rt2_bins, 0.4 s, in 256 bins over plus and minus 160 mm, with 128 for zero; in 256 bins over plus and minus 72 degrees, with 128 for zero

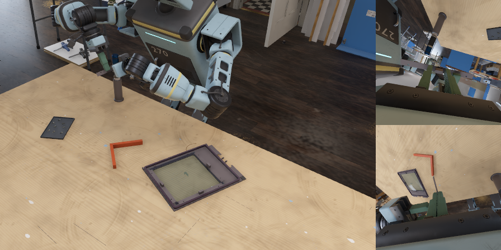R 477 -20 283, 0 46 -89, -38 -82 -43, 0. L 440 14 288, -37 -83 -42, 93 -33 -17, 30. Base. Camera 1368 994 989, -66 -46 -59, -59 81 4

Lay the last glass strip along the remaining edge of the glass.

0 128 128 128 128 128 128 255 129 128 128 128 128 128 255 128 128 128
